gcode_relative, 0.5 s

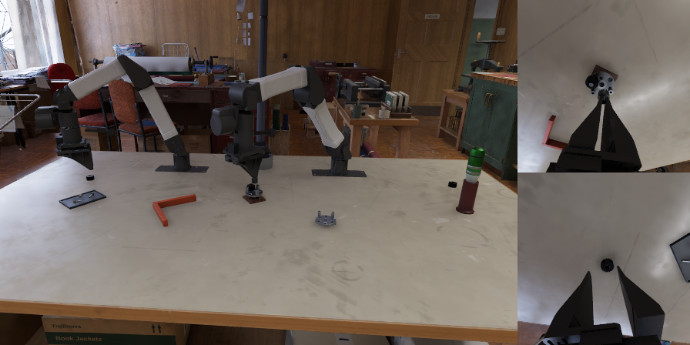R 188 -593 53, 2 1 -100, 88 47 2, 44. L 324 8 86, 1 -1 -100, 68 73 0, 7. Camera 1361 104 476, -94 -8 -35, -8 100 0

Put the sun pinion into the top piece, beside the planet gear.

T2 G91 G1 X-0.1 Y-0.6 Z-13.5 A0.1 B0.1 C0.0 S0.0
